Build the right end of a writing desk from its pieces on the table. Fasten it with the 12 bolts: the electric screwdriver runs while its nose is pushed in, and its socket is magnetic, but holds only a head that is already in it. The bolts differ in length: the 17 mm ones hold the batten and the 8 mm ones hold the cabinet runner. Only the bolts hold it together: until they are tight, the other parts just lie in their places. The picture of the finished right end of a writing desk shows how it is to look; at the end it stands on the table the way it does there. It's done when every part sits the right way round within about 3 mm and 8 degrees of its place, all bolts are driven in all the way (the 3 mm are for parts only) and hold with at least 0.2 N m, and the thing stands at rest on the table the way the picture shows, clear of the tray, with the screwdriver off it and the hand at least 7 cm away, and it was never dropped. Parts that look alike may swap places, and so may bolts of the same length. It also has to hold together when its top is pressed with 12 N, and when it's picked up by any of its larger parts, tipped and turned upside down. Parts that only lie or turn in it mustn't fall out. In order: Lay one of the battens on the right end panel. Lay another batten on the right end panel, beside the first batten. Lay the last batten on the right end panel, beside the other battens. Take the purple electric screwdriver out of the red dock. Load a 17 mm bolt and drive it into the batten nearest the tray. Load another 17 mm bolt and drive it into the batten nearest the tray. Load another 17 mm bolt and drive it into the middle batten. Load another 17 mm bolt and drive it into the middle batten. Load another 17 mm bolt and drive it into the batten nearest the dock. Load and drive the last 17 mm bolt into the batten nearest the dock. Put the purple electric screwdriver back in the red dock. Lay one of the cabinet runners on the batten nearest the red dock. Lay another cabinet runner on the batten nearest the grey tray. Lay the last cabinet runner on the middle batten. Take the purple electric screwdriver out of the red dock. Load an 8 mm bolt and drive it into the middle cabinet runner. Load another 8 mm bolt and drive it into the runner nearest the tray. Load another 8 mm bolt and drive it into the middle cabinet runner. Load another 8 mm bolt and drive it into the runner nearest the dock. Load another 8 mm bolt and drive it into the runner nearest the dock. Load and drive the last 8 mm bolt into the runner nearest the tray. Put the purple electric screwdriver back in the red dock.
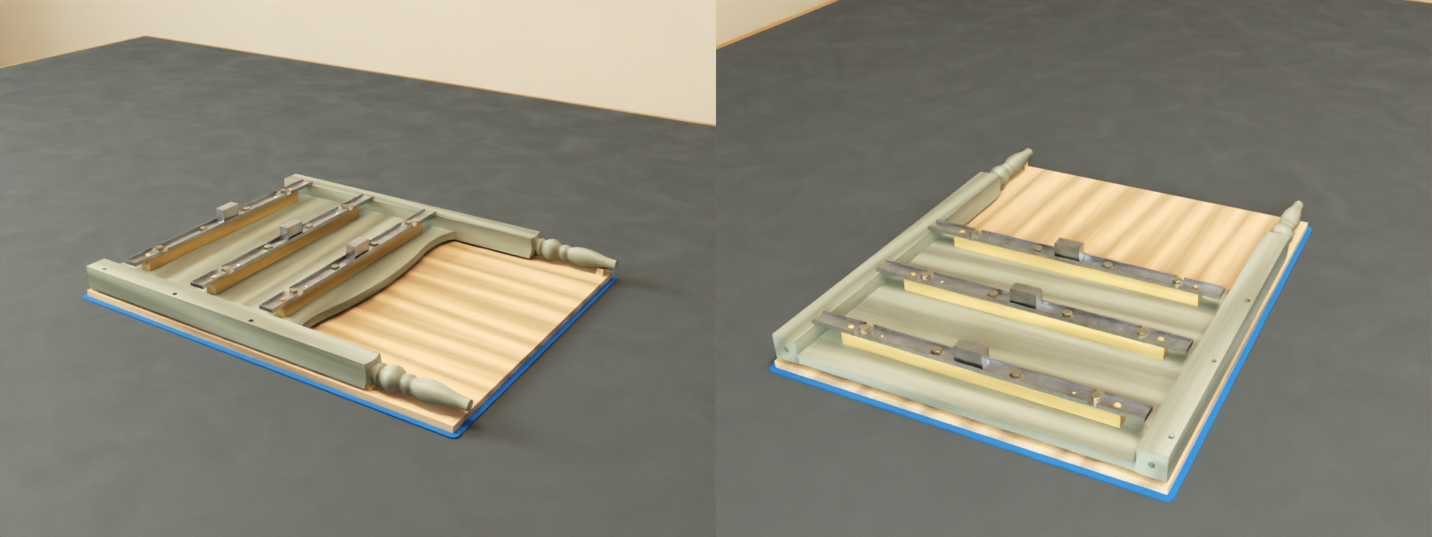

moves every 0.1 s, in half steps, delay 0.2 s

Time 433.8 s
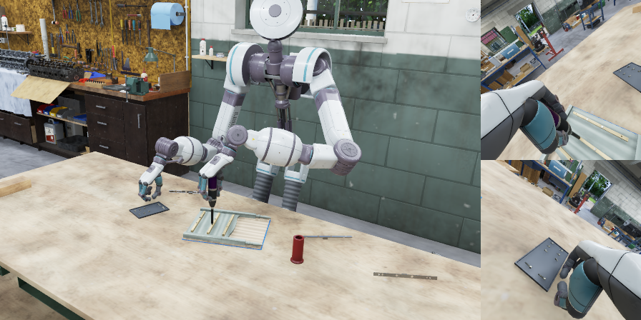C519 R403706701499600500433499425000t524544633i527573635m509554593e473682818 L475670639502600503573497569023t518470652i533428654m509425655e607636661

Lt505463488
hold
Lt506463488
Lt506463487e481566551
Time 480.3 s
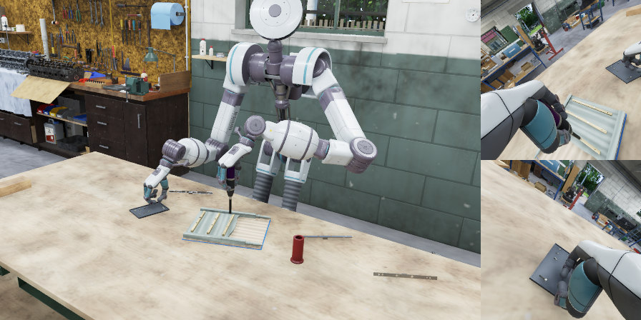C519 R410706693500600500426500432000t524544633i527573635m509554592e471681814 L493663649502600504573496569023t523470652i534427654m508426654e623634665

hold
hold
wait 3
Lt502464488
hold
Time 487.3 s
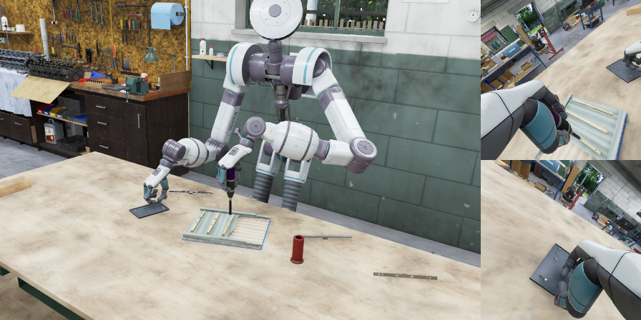C519 R410706693500600500426500432000t524544633i527573635m509554592e471681814 L493664649502600504573496569023t521470652i533427654m509425654e624635665

hold
Lt503464488
hold
hold
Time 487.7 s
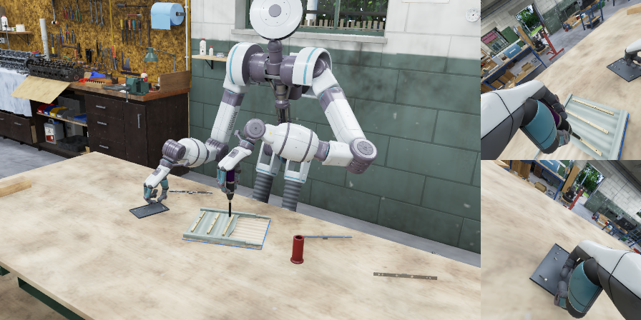C519 R410706693500600500426500432000t524544633i527573635m509554592e471681814 L492666648502600503573497569023t521470652i533427654m509425654e624635665

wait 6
L501498503
L501502503
L501504503
L500506500
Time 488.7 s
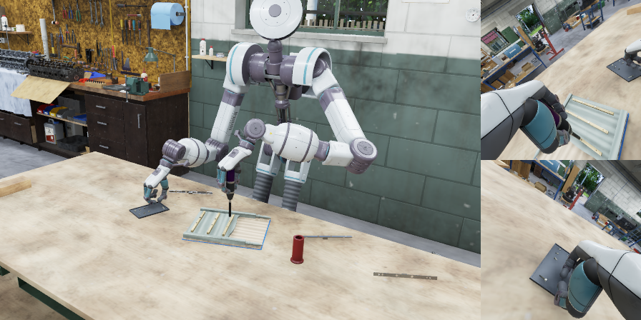C519 R410706693500600500426500432000t524544633i527573635m509554592e471681814 L493666648502600503573497569023t521470652i533427654m509425654e624635665

L499508502
L499510502
L500510500
L500506500
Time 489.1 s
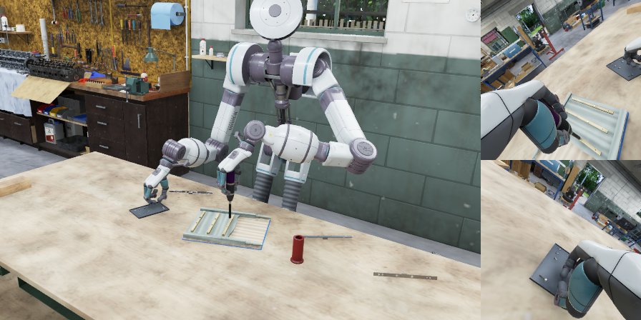C519 R410706693500600500426500432000t524544633i527573635m509554592e471681814 L492668649502600503573497569023t521470652i533427654m509425654e624636666

hold
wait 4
L502502501t502464487
L500504500
L500508500
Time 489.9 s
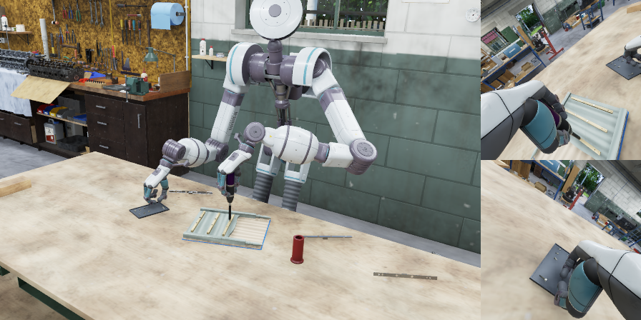C519 R410706693500600500426500432000t524544633i527573635m509554592e471681814 L492669649502600503573497569023t521470652i533427654m509425654e624637667

hold
hold
hold
L502506501
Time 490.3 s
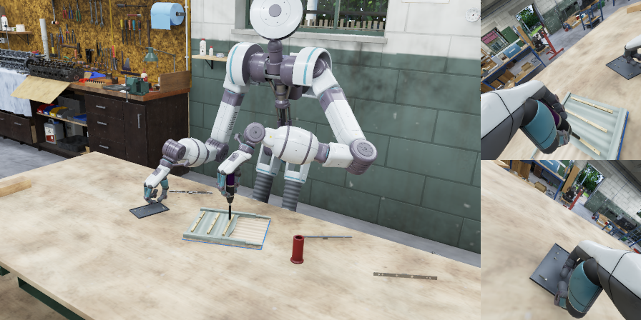C519 R410706693500600500426500432000t524544633i527573635m509554592e471681814 L492670649502600503573497569023t521470652i533427654m509425654e624637667

hold
L500506500
hold
hold
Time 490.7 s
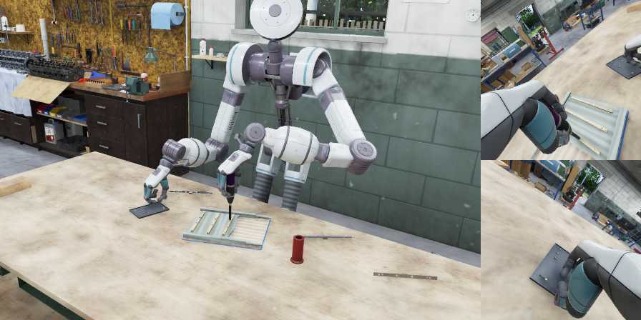C519 R411706693500600500426500432000t524544633i527573635m509554592e471681814 L493670649502600503573497569023t521470652i533427654m508425654e624637667

hold
hold
hold
hold
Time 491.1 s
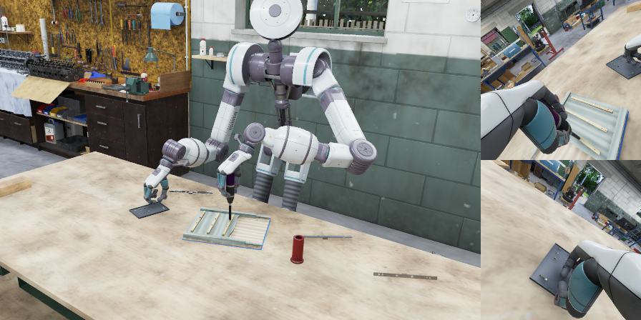C519 R411706693500600500426500432000t524544633i527573635m509554592e471681814 L493670649502600503573497569023t521470652i533427654m508425654e624637667

L500506500
hold
hold
hold
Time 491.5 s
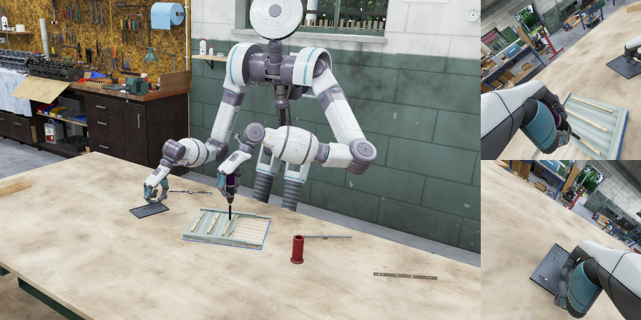C519 R411706693500600500426500432000t524544633i527573635m509554592e471681814 L493670649502600503573497569023t521470652i533427654m508425654e624637667

hold
Le485562548
hold
hold
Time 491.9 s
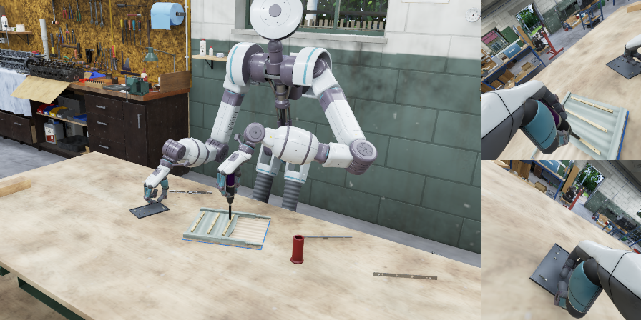C519 R410706693500600500426500432000t524544633i527573635m509554592e471681814 L493669648502600503573497569023t521470652i533427654m508425654e623641670

L501504498
hold
L500510500t504464488
hold
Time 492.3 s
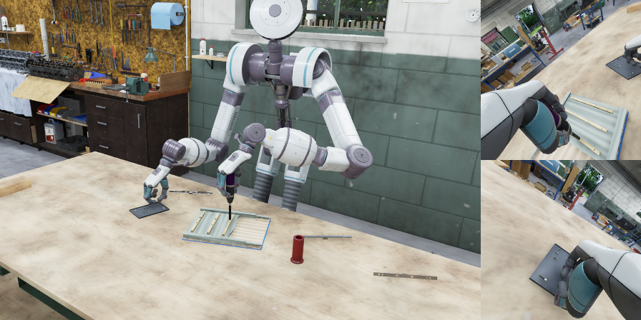C519 R410706693500600500426500432000t524544633i527573635m509554592e471681814 L492670649502600503573497569023t520470652i533427654m508425654e622644673

hold
hold
hold
L502510501
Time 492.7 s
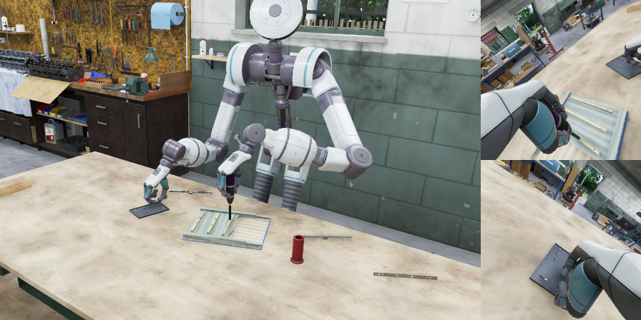C519 R410706693500600500426500432000t524544633i527573635m509554592e471681814 L492670649502600503573497569023t521470652i533427654m508425654e622644673

hold
hold
L501508498
hold
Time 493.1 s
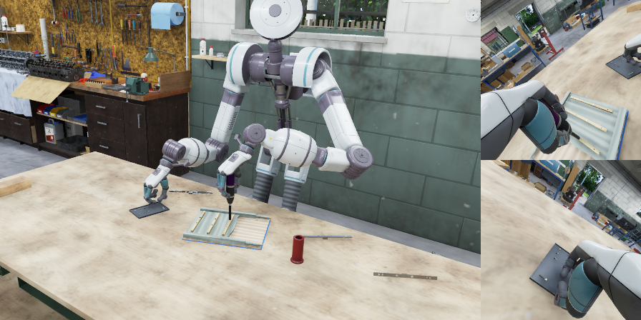C519 R410706693500600500426500432000t524544633i527573635m509554592e471681814 L493670649502600503573497569023t521470652i533427654m508425654e622645673

hold
L500510500
hold
Lm499520490
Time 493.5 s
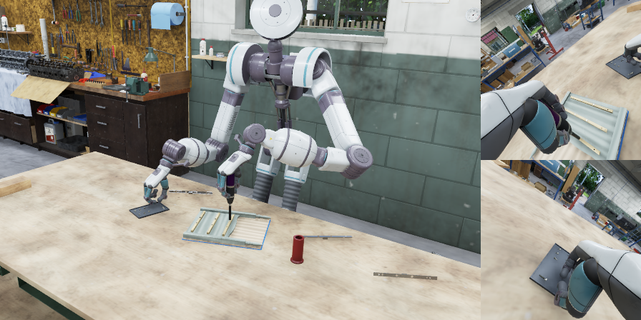C519 R410706693500600500426500432000t524544633i527573635m509554592e471681814 L493670649502600503573497569023t521470652i533427654m508425654e622645673

hold
hold
hold
hold
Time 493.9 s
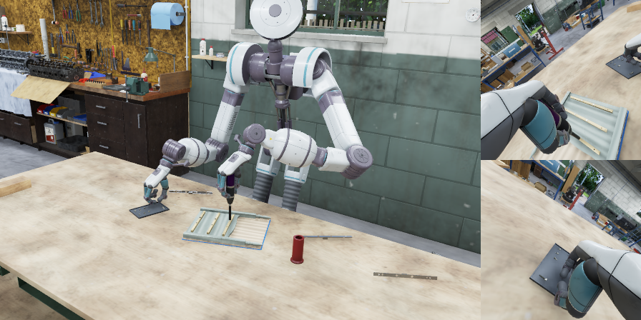C519 R411706693500600500426500432000t524544633i527573635m509554592e471681814 L492671649502600503573497569023t521470652i533427654m509425654e622645673

L500510500
hold
hold
hold
